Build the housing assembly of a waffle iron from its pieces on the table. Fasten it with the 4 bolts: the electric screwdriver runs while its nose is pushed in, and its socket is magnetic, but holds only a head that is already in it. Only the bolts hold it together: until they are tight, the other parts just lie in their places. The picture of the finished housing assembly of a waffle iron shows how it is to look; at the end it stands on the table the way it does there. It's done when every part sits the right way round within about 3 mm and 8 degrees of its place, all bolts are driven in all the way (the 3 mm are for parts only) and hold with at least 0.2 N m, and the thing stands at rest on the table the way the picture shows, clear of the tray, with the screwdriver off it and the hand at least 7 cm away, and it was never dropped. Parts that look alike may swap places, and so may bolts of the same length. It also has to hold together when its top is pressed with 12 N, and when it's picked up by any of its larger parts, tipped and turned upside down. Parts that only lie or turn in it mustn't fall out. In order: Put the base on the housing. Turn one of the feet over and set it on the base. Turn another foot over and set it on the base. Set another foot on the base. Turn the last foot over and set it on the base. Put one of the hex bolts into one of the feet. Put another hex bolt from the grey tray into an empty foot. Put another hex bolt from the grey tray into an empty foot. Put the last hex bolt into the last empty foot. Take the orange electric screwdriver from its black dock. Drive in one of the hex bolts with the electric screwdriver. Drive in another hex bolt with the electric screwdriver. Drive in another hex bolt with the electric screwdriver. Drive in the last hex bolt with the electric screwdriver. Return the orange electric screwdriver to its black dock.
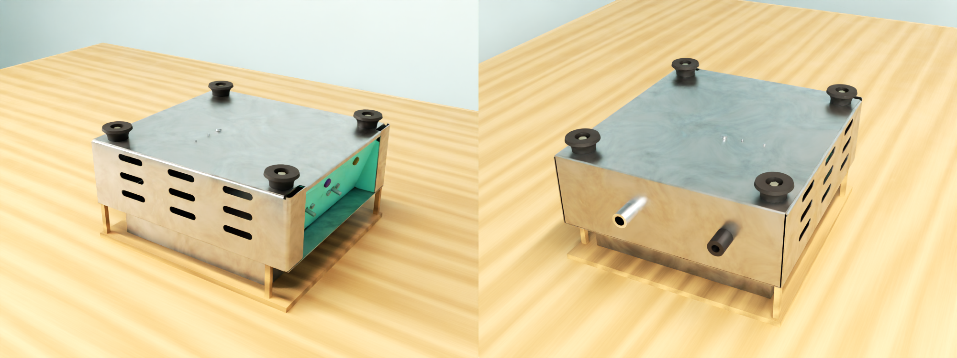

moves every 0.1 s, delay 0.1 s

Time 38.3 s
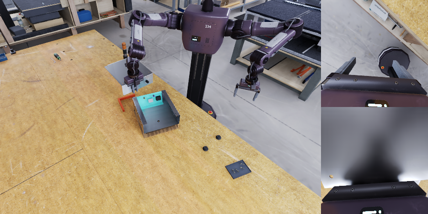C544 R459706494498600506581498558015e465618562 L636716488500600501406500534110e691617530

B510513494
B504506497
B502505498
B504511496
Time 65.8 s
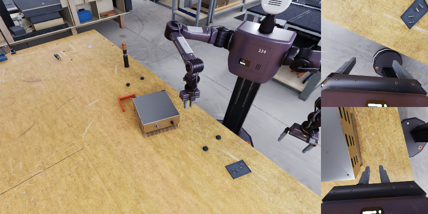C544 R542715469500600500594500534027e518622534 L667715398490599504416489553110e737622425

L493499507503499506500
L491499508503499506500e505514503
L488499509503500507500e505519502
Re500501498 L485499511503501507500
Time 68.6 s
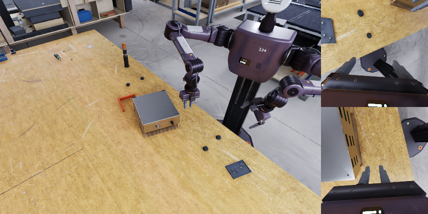C544 R542716470500600501594500534027e518621534 L616699432476592531479464591110e707628404

R500497500 L506494493492505495500e488474501
L508496492493504495500e489475502
L509496490493503495500e490476504
L509495489492503495500e491476505
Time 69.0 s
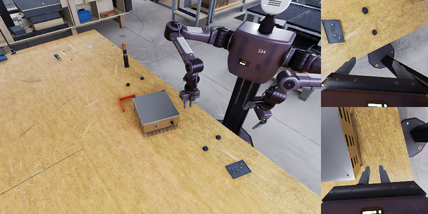C544 R542715469500600500594500534027e518623534 L619696427486597520484478596110e702614405

L510495489493502495500e492478506
L510494489494501496500e494479506
L509494489494501496500e494481506
L509495489494501496500e494483506
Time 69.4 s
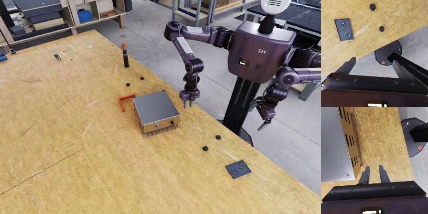C544 R542715469500600500594500534027e518622534 L623694423493599512485487598110e700607408

L508495490494500497500e495485506
L508494491495500497500
L508495492496500497500e497489506
L506496493497500498500
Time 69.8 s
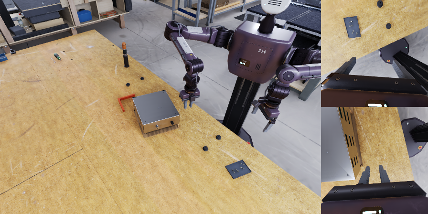C544 R542715469500600501594500534027e518623534 L626692418498600503485497599110e699599411

L505496495498500499500e497492504
L504497497498499499500
L503498499
hold
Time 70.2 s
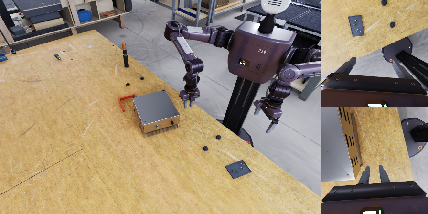C544 R542715469500600501594500534027e518622534 L628691416500600500485500599110e699597412

hold
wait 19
L499500501500500500460
L496504503500500500460
L491509506500500500460
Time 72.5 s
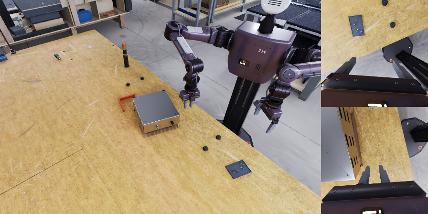C544 R542715469500600500594500534027e518622534 L627692416500600500485500599110e698597412

L483515510
L477521512
L472526515500501500460e458506495
L469530517500500500473
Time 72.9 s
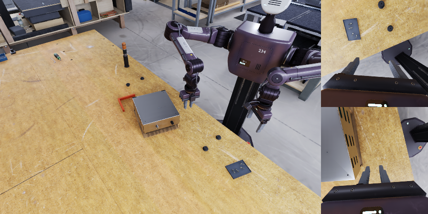C544 R542715469500600501594500534027e518623534 L617701421500600500485500599075e683599410

L469532517
L470532517
L470532517
L470532516499501501500e456519505
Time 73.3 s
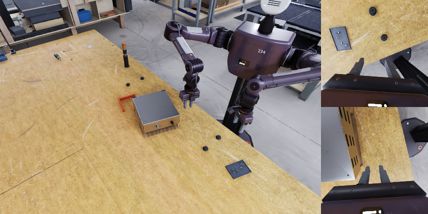C544 R542715469500600500594500534027e518623534 L605714428501600500485500599062e668605408

L470531517
L473530516
L480528512
L487525508
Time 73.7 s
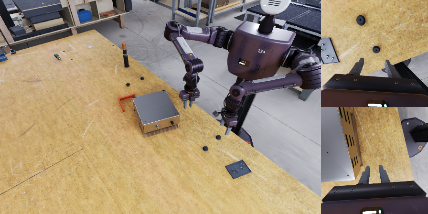C544 R541715470500600500594500534027e518623534 L591730435501600500485500599062e647617412

L493521504e485514505
L497516502
L500510500
L501506500
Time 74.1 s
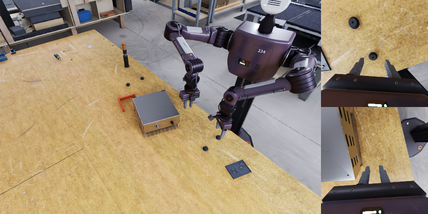C544 R542715470500600500594500534027e518622534 L588737436500600500485500599062e642622413

hold
hold
hold
hold
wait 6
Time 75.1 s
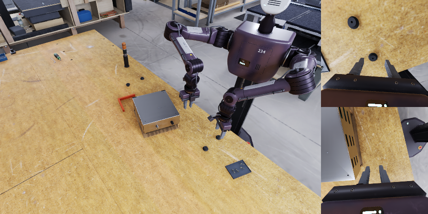C544 R542715470500600500594500534027e518622534 L588738436500600500485500599062e642622413

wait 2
L501499500500500500495
L501501500
L501503499
L502507499500500500495
L503511498500500500495
L502513498500500500495
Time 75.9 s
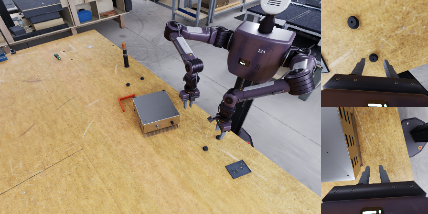C544 R542715470500600500594500534027e518622534 L588741436500600500485500599052e642624413

L501514499500500500495
L501511500500500501496
L501508500
L501505500
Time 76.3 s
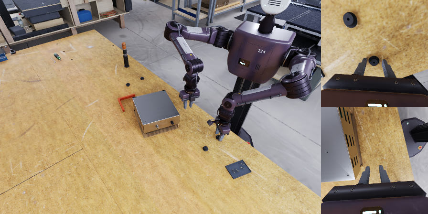C544 R541715470500600500594500534027e518622534 L588746435500600500485500599046e641628413

hold
L502501501
L502501500500500500495
hold
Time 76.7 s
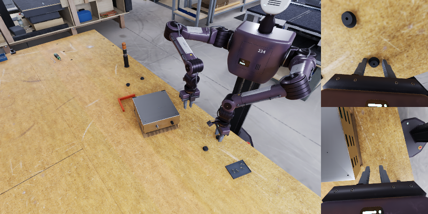C544 R542715470500600500594500534027e518622534 L588747435500600500485500599042e641629413

L502500500500500500495
hold
L502500500500500500495
hold
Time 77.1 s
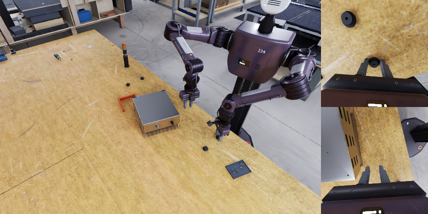C544 R541715470500600500594500534027e518622534 L588747435500600500486500599033e641629413

L501501500500500500495
hold
hold
hold
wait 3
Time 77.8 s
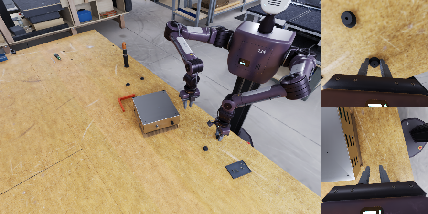C544 R542715470500600500594500534027e518622534 L588747435500600500485500599032e641629413

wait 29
R503499500499499499523 L501499500
R505497500497498496500 L501496500
R510495499494497493500 L501490500500499501500e501492500
R515493497491495489500 L501483502501498502500
R521492496488493485500 L501478503504497505500
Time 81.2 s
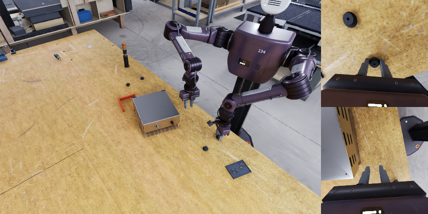C544 R543714469506600496593496537027e518623539 L588746435500600500485500599032e641627413

R525490495485492483500 L501476505508495509500
R527488494483491482500 L501475507513491513500
R528487492481491482500 L502473511517488518500
R529487492481492482500 L503471512521487520500e568508481
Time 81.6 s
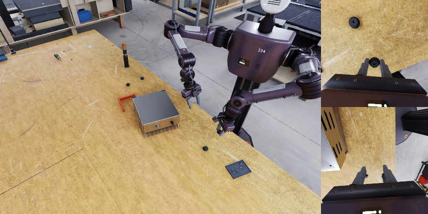C544 R555710466536590474583482552050e519630558 L588734438482597514475482595032e663624404

R529486492481493483500 L504469512523486520500
R528486492480493483500 L504466513525487520500
R528485492479494483500e505507515 L503465513526488520500
R528484494479494483500 L504465513527489519500
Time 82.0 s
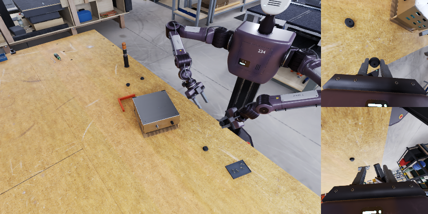C544 R566705463558570458573480565050e521635566 L589721443453581536469447579032e687629400

R526483494478495484500 L505465513528490518500
R525483495478496484500 L506465511529492517500
R524484496478497484500 L506465510530493517500
R521486497479498486500 L506468509528495516500e519517509
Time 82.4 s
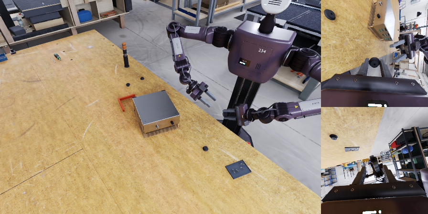C544 R579696460576532444562488578050e522639570 L591703448426540555480410538032e713641406

R517488498481499488500e496510488 L506473507525497514500
R512491498485499490500 L504479506520498511500
R508494499490500493500 L503486505514499507500
R505498500495500496500 L502492503508500504500
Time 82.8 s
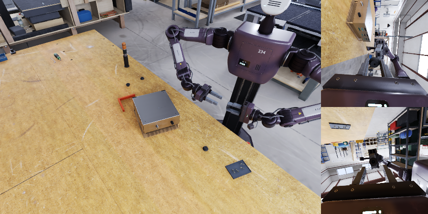C544 R585692458581504441559498581050e521643565 L593692451419505559497400505032e716646409

R502498501
hold
hold
hold
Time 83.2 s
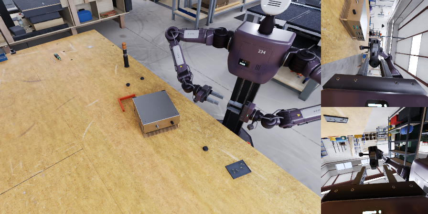C544 R586691458581501441559499581050e521643565 L594691451419501559499400500032e716647409

hold
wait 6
R503499498
R506500496
R510500493499500500500
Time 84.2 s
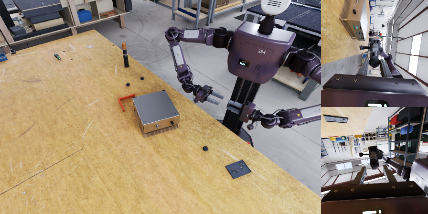C544 R587691457581501441559499581050e521644563 L594691451419501559499400500032e716647409

R513499490
R514500489
R514501490
R512500493
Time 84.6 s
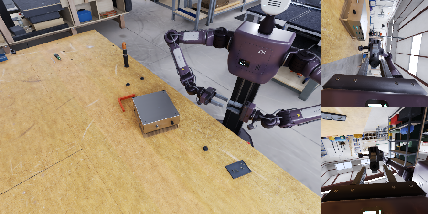C544 R593692452581500441559500581050e519646557 L594691451419501559499400500032e716647409

R510499495
R507499496
R505500498
hold
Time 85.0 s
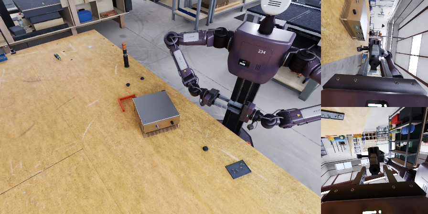C544 R596692450581500441559500581050e519647554 L594691451419501559499400500032e716647409

hold
R500499501500500500495
hold
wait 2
R501500501500500500495
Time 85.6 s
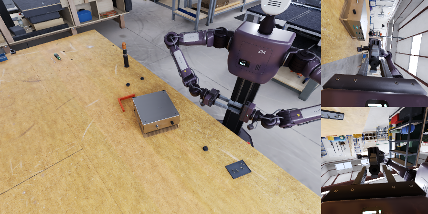C544 R596691450581500441559500581045e519647554 L594691451419501559499400500032e716647409

hold
R501500501500500500495
hold
R501499500500500500495
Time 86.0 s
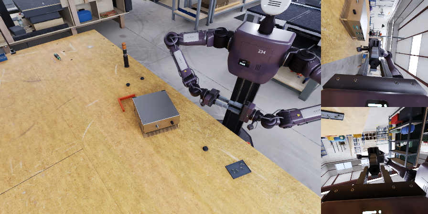C544 R596692450581500441559500581035e519647554 L594691451419501559499400500032e716647409

hold
R501499501500500500495
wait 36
L501500501500500500516
hold
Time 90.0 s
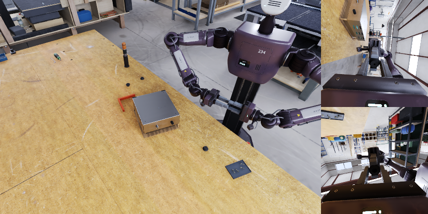C544 R596692450581500441559499581032e519647554 L594691451419501559499400500032e716647409

hold
hold
L500499501
R499500502 L502499500
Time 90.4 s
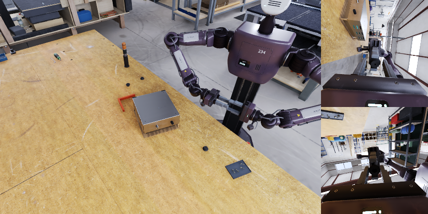C544 R596691450581500441559499581032e519647554 L594691451419501559499400500048e716647409

R497499503 L504499498
R494498505501500502500 L508499495
R490497506503500505500 L513499492
R484496506506500510500 L516500490
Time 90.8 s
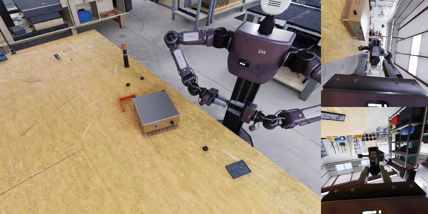C544 R593691452581504441559500581032e519645558 L597691449419501559499400500048e720646410

R478495505510499515500 L518502487499500499500
R471494503513499520500 L519506484498500496500
R464495501516499525500 L518511482496500494500
R458497500517499526500e498476494 L516517481494501492500
